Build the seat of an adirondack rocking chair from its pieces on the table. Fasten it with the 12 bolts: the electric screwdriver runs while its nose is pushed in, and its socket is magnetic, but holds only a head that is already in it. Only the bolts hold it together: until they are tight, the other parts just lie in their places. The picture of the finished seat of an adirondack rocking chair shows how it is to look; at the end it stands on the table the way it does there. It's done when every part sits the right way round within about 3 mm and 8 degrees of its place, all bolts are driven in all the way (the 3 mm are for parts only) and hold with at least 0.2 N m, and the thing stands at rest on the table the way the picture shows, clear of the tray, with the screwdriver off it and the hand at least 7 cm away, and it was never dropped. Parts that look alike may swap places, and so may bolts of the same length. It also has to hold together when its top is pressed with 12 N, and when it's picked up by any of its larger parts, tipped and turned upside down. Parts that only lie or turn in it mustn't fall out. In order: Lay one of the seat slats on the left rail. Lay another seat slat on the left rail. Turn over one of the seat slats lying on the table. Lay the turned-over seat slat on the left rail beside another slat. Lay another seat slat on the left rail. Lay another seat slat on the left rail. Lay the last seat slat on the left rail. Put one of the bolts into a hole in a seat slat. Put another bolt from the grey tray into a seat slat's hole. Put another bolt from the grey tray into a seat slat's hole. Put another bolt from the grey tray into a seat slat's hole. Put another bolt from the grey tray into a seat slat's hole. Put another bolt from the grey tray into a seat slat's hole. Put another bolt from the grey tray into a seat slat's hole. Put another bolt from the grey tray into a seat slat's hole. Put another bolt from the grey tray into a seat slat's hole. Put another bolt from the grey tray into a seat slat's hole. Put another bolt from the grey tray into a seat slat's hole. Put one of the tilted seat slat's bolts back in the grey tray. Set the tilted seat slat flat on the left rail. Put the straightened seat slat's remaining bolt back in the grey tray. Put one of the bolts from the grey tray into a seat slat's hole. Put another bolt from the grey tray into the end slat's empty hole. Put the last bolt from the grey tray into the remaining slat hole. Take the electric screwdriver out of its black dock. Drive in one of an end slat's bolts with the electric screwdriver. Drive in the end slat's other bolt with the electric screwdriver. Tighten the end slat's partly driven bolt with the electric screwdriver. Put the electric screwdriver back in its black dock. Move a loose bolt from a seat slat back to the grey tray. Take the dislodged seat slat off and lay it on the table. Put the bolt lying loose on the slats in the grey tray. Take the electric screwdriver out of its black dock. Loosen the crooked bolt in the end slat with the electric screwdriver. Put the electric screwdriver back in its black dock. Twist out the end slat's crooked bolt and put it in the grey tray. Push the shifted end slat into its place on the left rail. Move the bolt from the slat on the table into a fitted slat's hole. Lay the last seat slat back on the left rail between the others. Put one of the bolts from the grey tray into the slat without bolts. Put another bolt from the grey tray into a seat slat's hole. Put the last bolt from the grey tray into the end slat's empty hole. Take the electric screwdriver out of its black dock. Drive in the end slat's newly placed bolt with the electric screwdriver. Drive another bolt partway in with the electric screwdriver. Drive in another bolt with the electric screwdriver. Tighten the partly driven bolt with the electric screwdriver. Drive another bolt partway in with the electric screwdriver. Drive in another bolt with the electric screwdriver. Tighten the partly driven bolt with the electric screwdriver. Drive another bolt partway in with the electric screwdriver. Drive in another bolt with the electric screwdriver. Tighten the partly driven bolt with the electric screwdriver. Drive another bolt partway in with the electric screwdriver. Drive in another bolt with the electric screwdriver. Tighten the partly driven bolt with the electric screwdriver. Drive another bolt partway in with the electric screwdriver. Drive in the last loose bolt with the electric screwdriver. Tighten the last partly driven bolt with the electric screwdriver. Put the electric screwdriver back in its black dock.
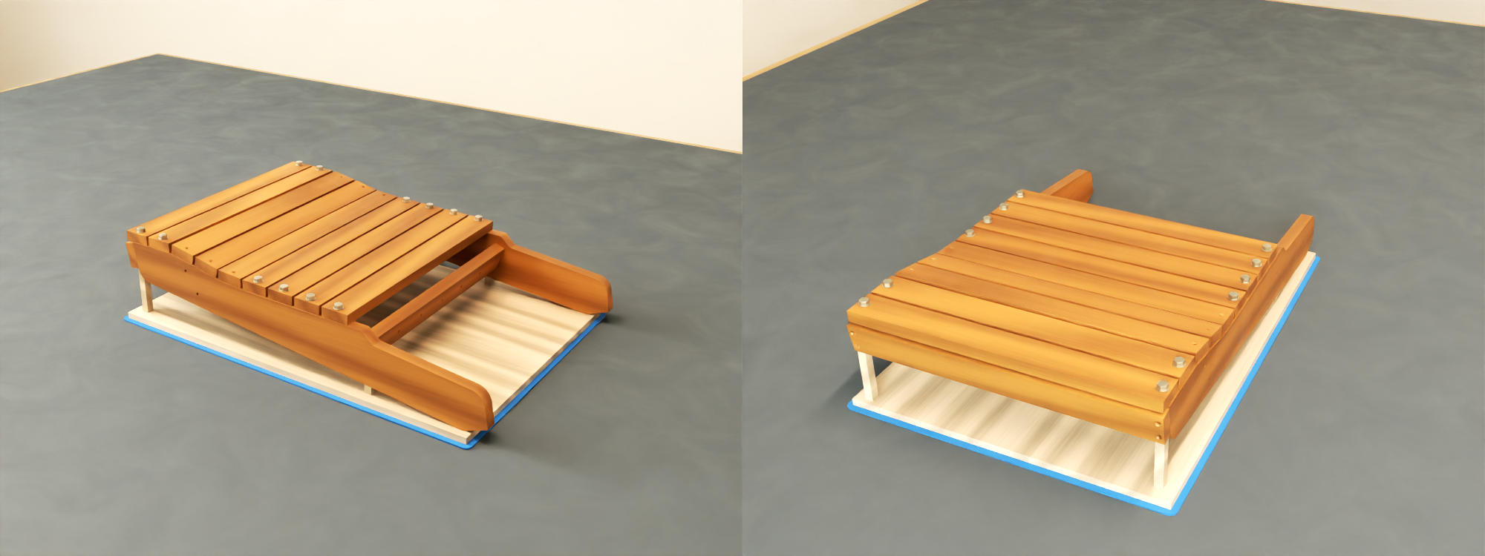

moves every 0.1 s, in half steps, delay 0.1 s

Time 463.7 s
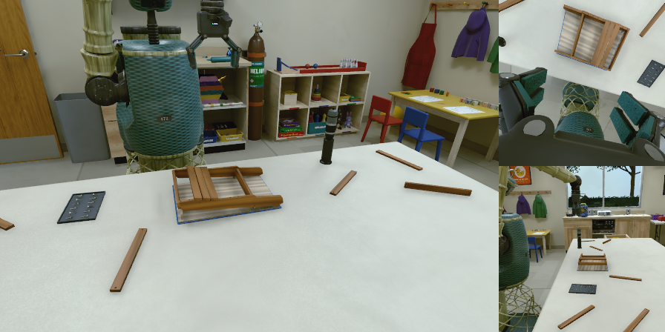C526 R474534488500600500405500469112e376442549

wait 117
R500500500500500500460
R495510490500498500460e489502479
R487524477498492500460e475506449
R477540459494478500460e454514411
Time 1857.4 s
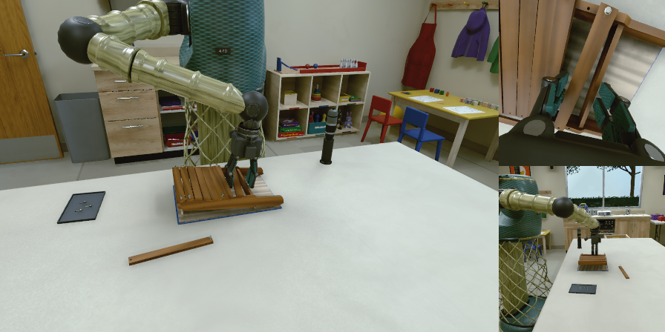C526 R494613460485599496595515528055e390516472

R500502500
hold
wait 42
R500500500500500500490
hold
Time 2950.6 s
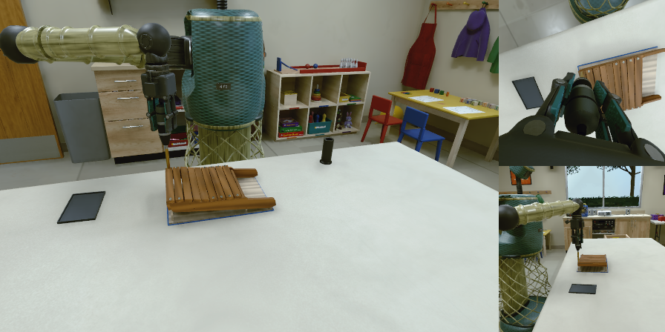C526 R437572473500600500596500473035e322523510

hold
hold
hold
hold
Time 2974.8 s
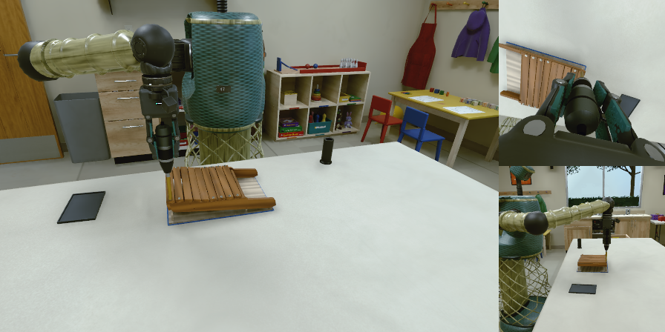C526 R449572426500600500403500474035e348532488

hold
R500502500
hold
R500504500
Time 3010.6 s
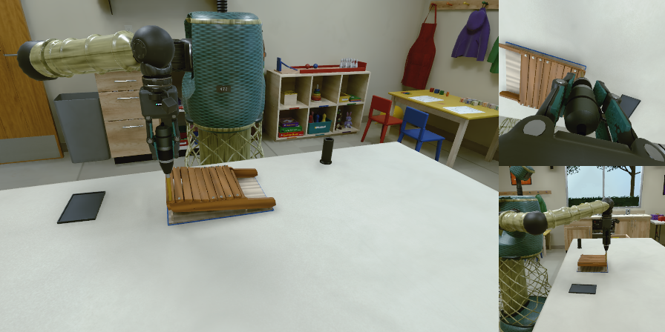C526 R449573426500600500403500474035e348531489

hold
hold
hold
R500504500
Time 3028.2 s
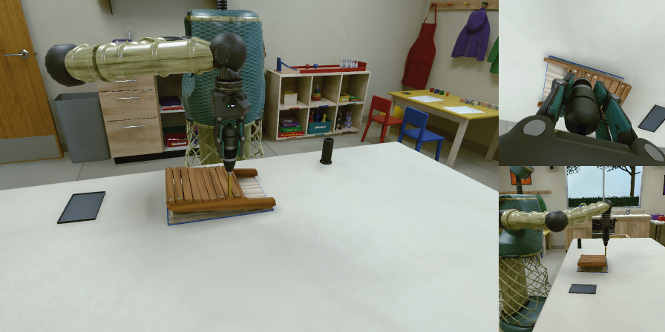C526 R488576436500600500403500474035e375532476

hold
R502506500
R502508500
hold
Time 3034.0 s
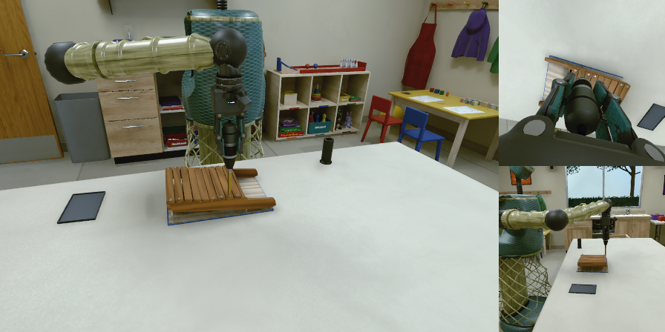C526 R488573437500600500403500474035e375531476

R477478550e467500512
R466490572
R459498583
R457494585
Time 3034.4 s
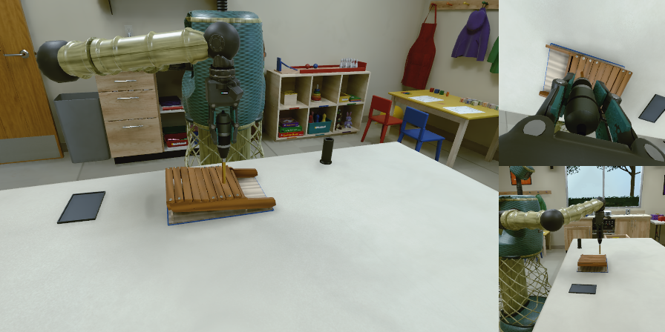C526 R482571449500600499403500474035e368530478

R459496587e447504523
R459498589
R459498585
R461500581e455502523
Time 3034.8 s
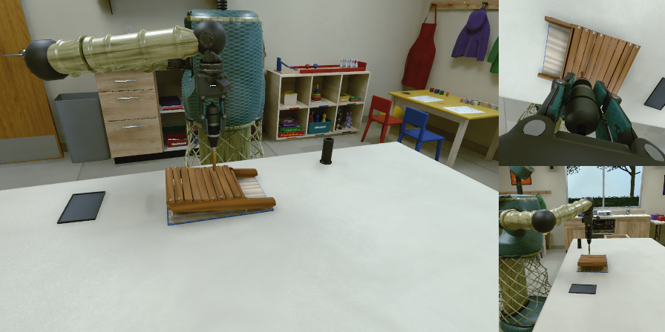C526 R474570465500600499403500474035e357530483

R472506560
R482514539
R493512520
hold
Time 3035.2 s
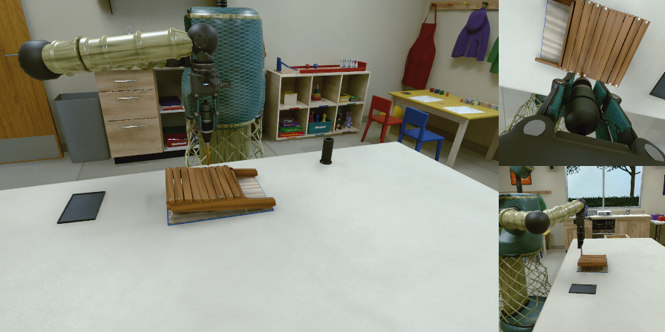C526 R467572479500600499403500474035e349531487

hold
hold
hold
hold
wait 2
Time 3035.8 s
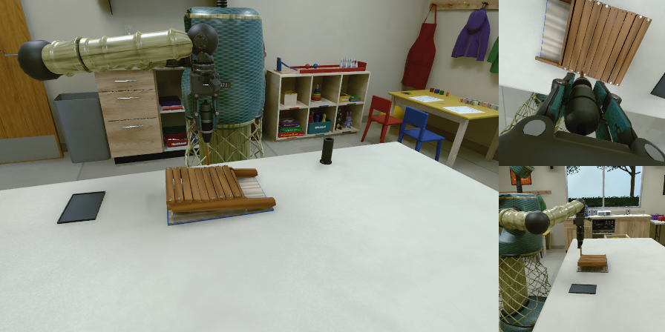C526 R468572479500600500403500474035e349531488

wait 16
R506494506
R513494509
R515500509
R510510505
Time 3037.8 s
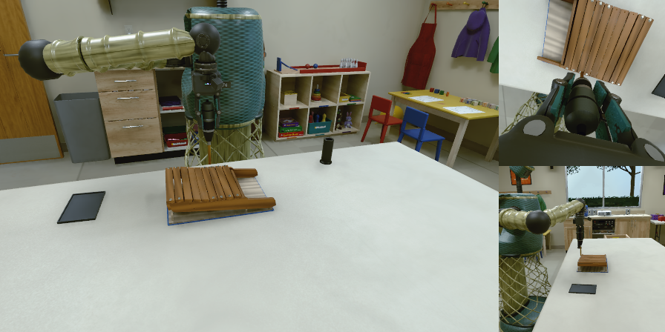C526 R469572480500600500403500474035e350531487

R504510504
R500506502
R500502502
R500502500
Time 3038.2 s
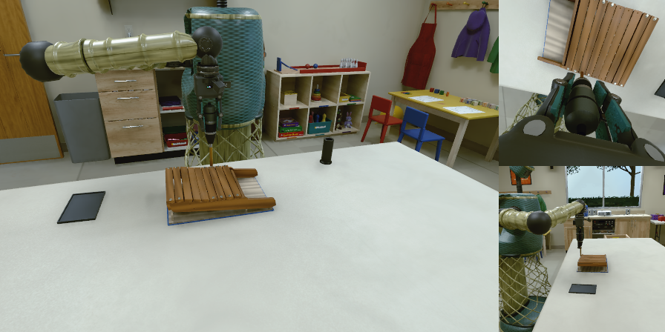C526 R470574481500600500403500474035e351531486

hold
R502500498
hold
R504498502
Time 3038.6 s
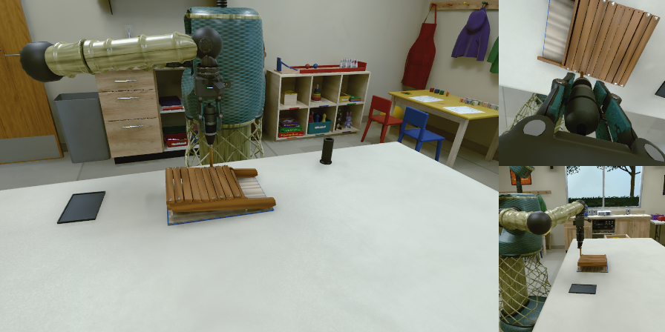C526 R470575481500600500403500474035e351532486

R502498504
R500498504
R498498504
R496500502
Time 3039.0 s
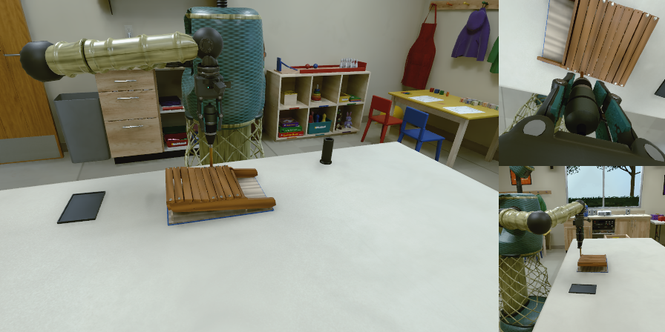C526 R470575481499600499403499474035e351531486

R496500500
R498500498
R500500496
R502500498
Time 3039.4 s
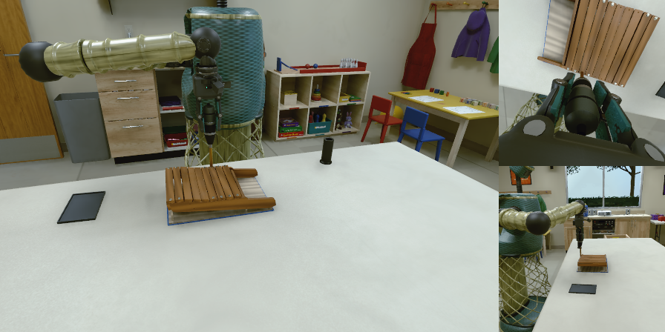C526 R470575481501600499403501474035e350532487

R504502500
hold
R502502502
R500502502
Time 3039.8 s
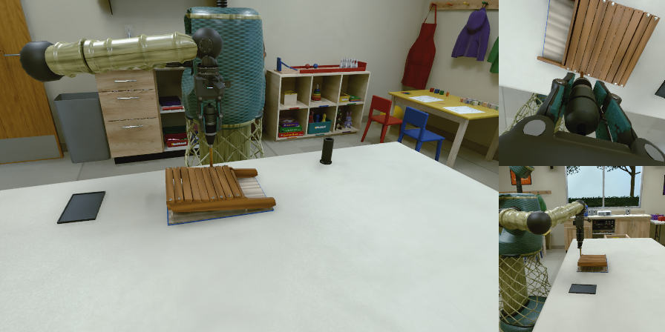C526 R470575481500600500403500474035e351531486

hold
R500504500
hold
R500506500
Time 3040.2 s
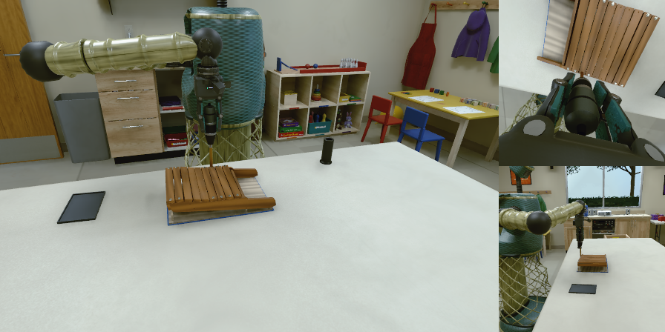C526 R470575481500600499403500474035e351531486

hold
hold
hold
hold
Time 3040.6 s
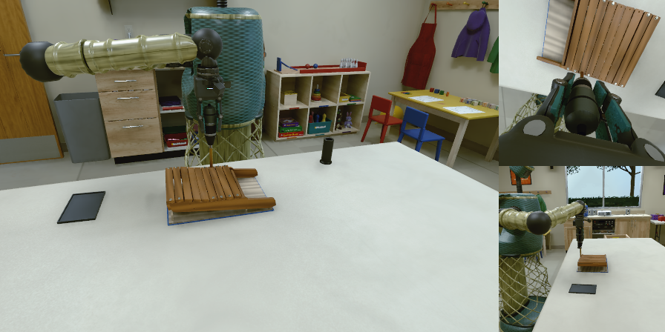C526 R470575481500600500403500474035e351532486

hold
hold
R500506500
R502508500
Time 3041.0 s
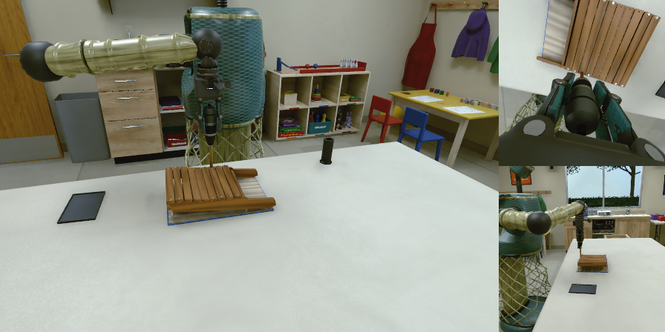C526 R470576481500600500403500474035e351532486

hold
R502506500
R500506500
R500506500
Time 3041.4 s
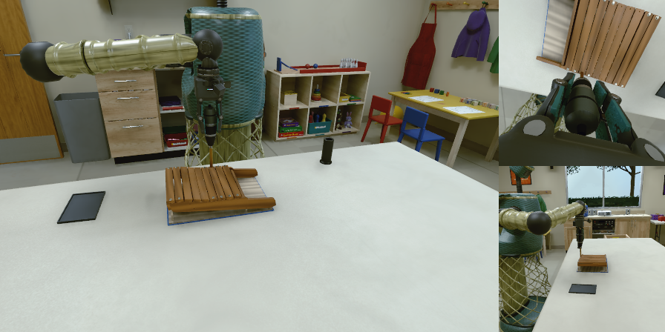C526 R470576481499600500403499474035e351532486

hold
hold
hold
hold
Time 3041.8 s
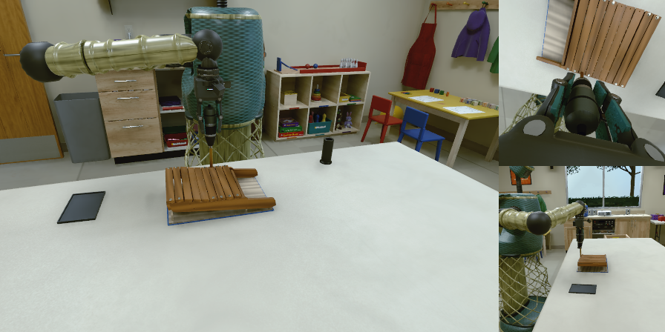C526 R470576481500600500403500474035e351532486

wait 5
R500504500
R500492500
R500482500e502498500
R500486500
hold
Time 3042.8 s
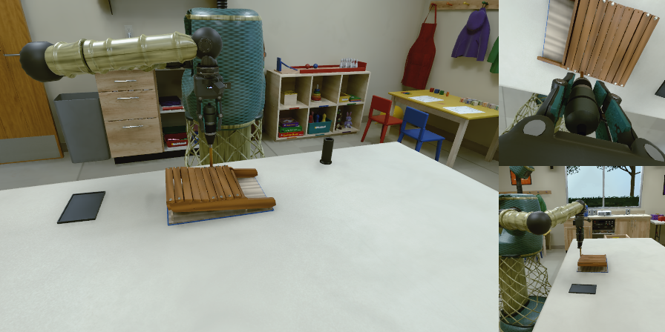C526 R470575481500600500403500474035e351532486

hold
hold
R502498500
hold
hold
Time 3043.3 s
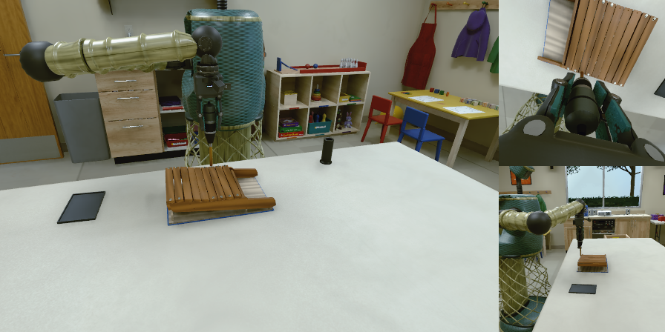C526 R470574481500600500403500474035e351532486

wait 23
R504496502
R514492505
R529490508
R537494510
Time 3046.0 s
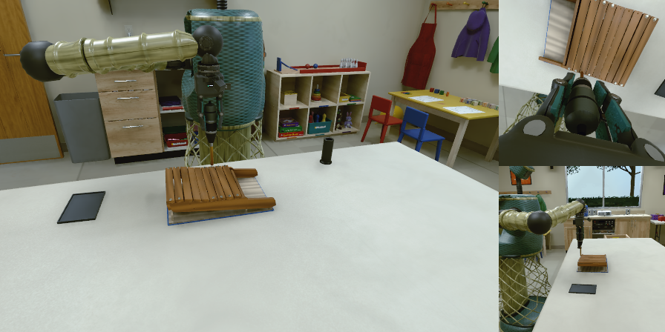C526 R471573481500600500403500474035e352531486

R541498511
R537502512
R529506508e527508486
R516506505
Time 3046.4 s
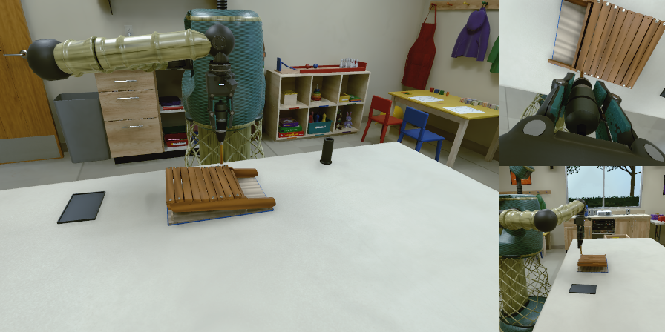C526 R479573483500600500403499474035e360530482

R504504502
R500502502
R500500502
R502500498
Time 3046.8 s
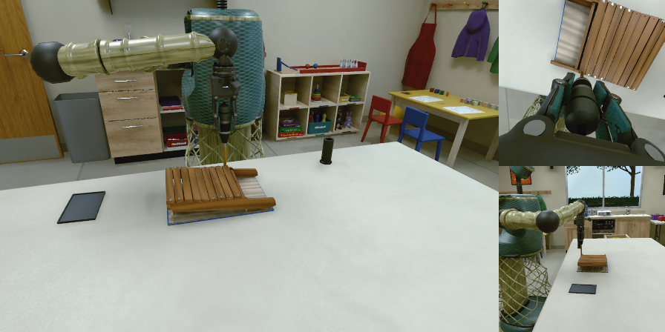C526 R481575484500600500403500474035e362531481

hold
hold
R502498502
R502498504
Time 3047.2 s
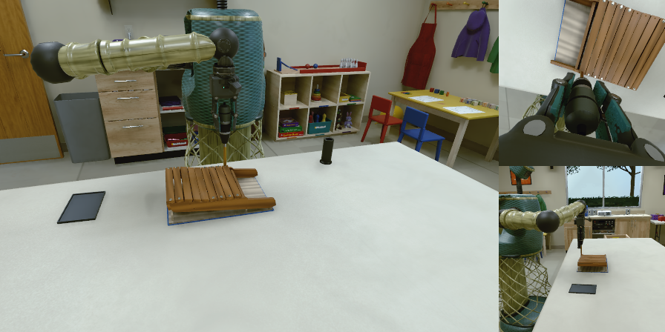C526 R481575484499600500403500474035e362531481

R500500504
R498500502
R496500502
R496500500
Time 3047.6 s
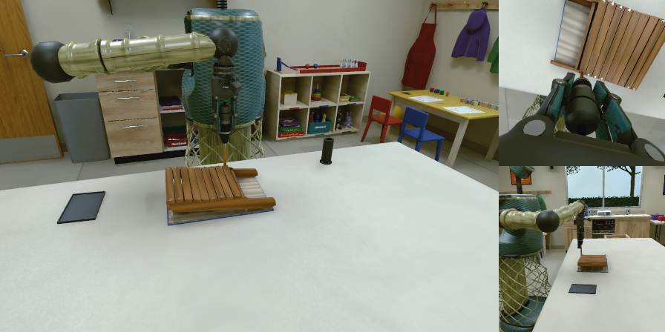C526 R481575484499600499403499474035e362531481

R498500498
R502500498
R504502498
hold
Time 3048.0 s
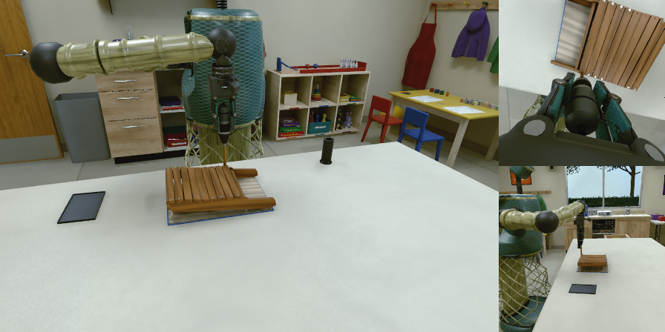C526 R481575484501600500403501474035e361532481

R502502500
R500502502
hold
hold
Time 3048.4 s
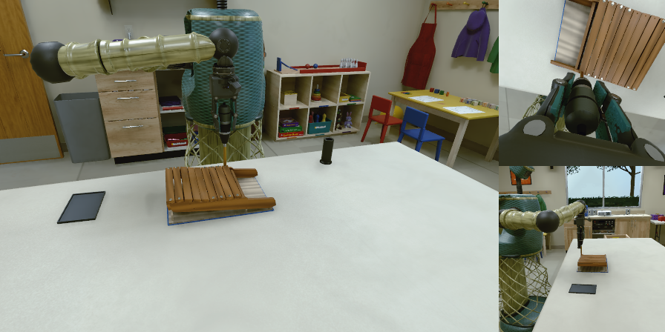C526 R481575484500600500403500474035e362531481

R500504500
R500506500
R500508500
hold
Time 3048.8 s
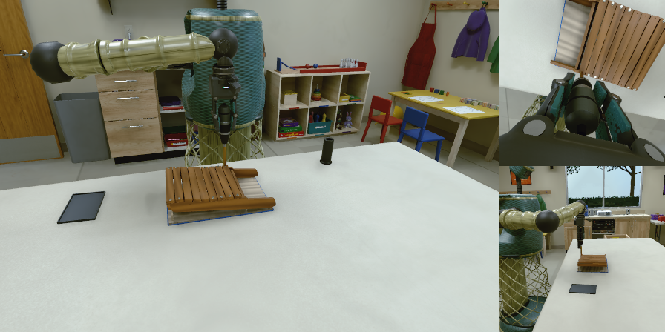C526 R481575484500600500403500474035e362531481

hold
hold
hold
hold
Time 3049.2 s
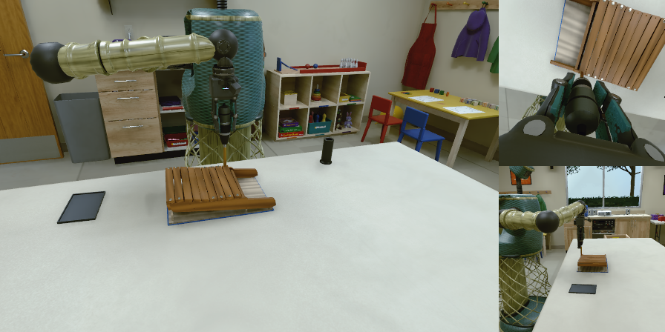C526 R481576484500600500403500474035e362532481

hold
R500506500
hold
R500508500
hold
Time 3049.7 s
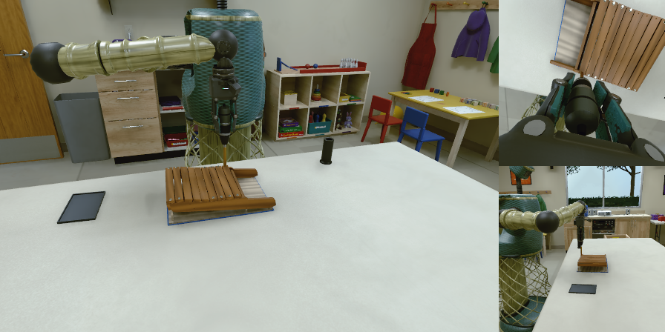C526 R481576484500600500404500473035e362532481

hold
R500506500
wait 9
R500502500
R500490500
R500482500
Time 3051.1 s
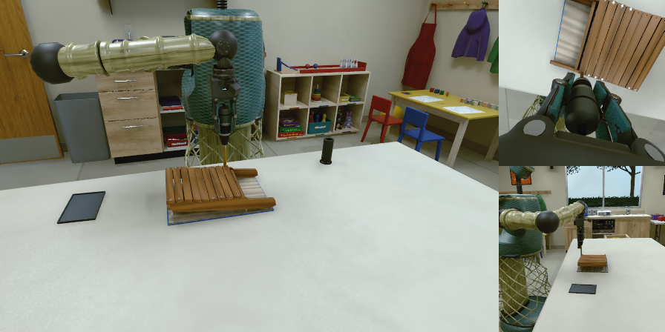C526 R481576484500600500403500474035e362532481

hold
R500492502
hold
R502496500
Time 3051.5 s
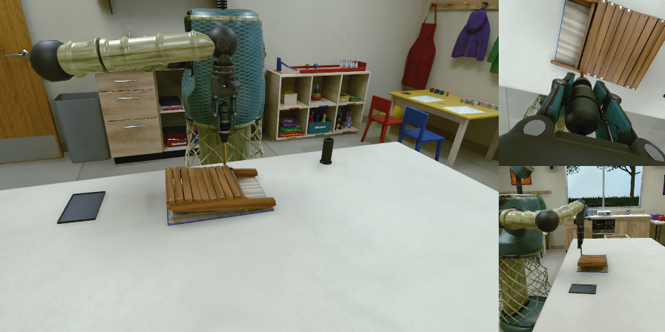C526 R481574484500600500403500474035e362530481

hold
hold
R500498500
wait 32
R500494502
R500478502e502496500
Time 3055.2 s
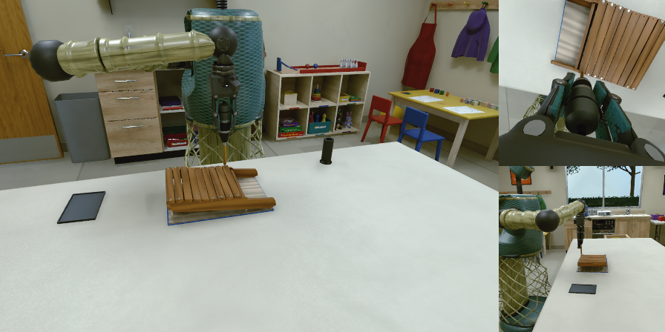C526 R481574484500600500403500474035e362530481

R506462502
R527450510
R549448521
R574464531e576474471
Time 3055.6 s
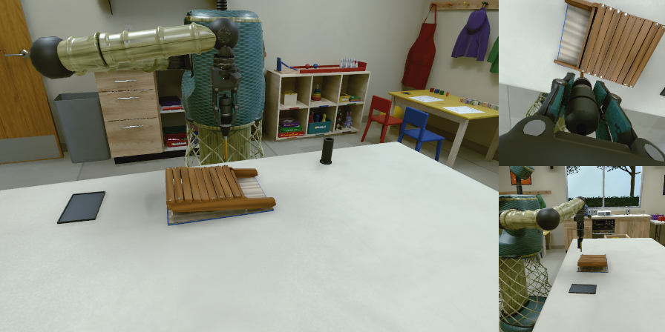C526 R483567485500600500403500474035e364527480

R586480537
R593492542
R593494542e601488476
R595490544
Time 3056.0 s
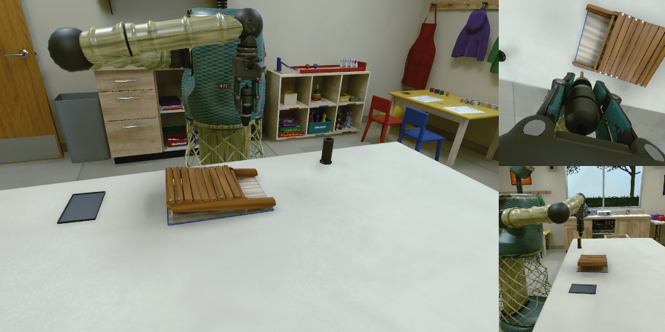C526 R498562491499600500403499474035e383521474

R595490544
R593490542e600488492
R591490540
R591492540
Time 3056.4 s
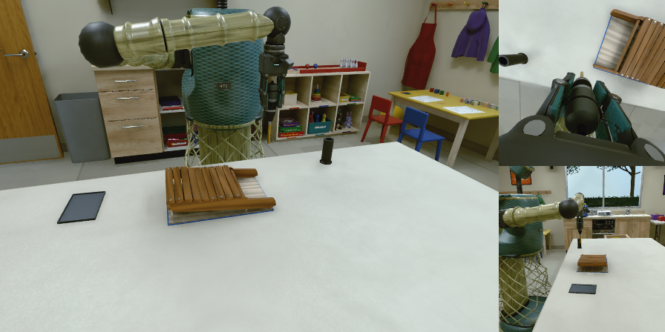C526 R521561501499600500403499474035e406518470

R593490542e600486502
R593492544
R591494542
R591494540
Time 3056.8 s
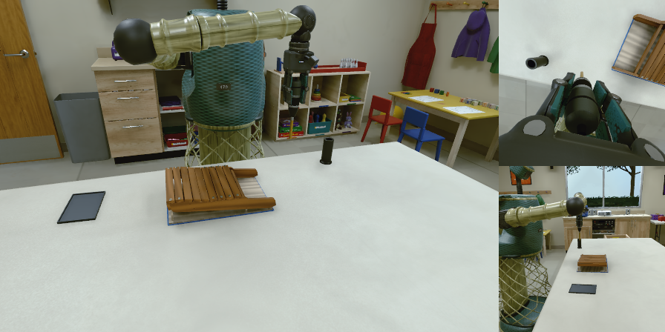C526 R538560509499600500403499474035e428515471

R593492540e597494520
R593492542
R593494542
R589498539
